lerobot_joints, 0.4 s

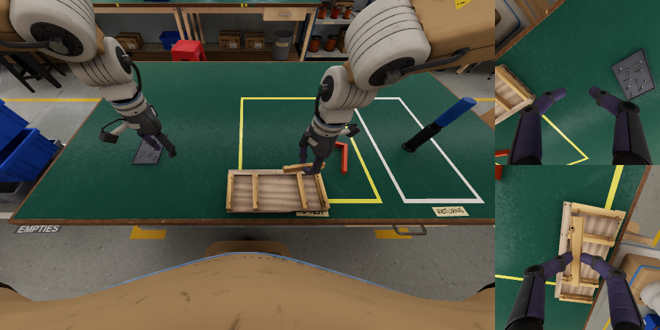R joints 121 18 -116 114 -64 18 -4, 352 -162 120, 0 0 -100, -99 -14 0, 8, tips 0 -14 145, 0 10 145. L joints 122 30 -116 108 -72 20 45, 389 241 142, 0 0 -100, 50 87 0, 35, tips 0 26 146, 0 -26 146. Torso joints 420. Base. Head 0 57. Camera 100 1 516, 54 0 -84, 0 -100 0
{"right_j1.pos": 121.0, "right_j2.pos": 18.1, "right_j3.pos": -115.7, "right_j4.pos": 114.3, "right_j5.pos": -64.3, "right_j6.pos": 17.8, "right_j7.pos": -4.0, "right_grip.pos": 6, "right_thumb_x.pos": 0.0, "right_thumb_y.pos": -14.2, "right_thumb_z.pos": 145.4, "right_index_x.pos": 0.0, "right_index_y.pos": 10.5, "right_index_z.pos": 144.6, "left_j1.pos": 122.0, "left_j2.pos": 30.2, "left_j3.pos": -116.2, "left_j4.pos": 108.1, "left_j5.pos": -72.1, "left_j6.pos": 20.2, "left_j7.pos": 45.4, "left_grip.pos": 28, "left_thumb_x.pos": 0.0, "left_thumb_y.pos": 26.3, "left_thumb_z.pos": 146.1, "left_index_x.pos": 0.0, "left_index_y.pos": -25.7, "left_index_z.pos": 146.3, "t1.pos": 420.3, "forward.pos": 0.0, "left.pos": 0.0, "turn_left.pos": 0.0, "pan.pos": 0.0, "tilt.pos": 57.1}

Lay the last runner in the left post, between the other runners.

{"right_j1.pos": 117.7, "right_j2.pos": 14.8, "right_j3.pos": -112.3, "right_j4.pos": 115.3, "right_j5.pos": -65.8, "right_j6.pos": 15.3, "right_j7.pos": 30.4, "right_grip.pos": 0, "right_thumb_x.pos": 0.0, "right_thumb_y.pos": -5.4, "right_thumb_z.pos": 142.0, "right_index_x.pos": 0.0, "right_index_y.pos": -2.2, "right_index_z.pos": 139.4, "left_j1.pos": 122.0, "left_j2.pos": 30.2, "left_j3.pos": -116.2, "left_j4.pos": 108.1, "left_j5.pos": -72.1, "left_j6.pos": 20.2, "left_j7.pos": 45.4, "left_grip.pos": 28, "left_thumb_x.pos": 0.0, "left_thumb_y.pos": 26.7, "left_thumb_z.pos": 145.9, "left_index_x.pos": 0.0, "left_index_y.pos": -25.8, "left_index_z.pos": 146.2, "t1.pos": 420.3, "forward.pos": 0.0, "left.pos": 0.0, "turn_left.pos": 0.0, "pan.pos": 0.0, "tilt.pos": 57.1}
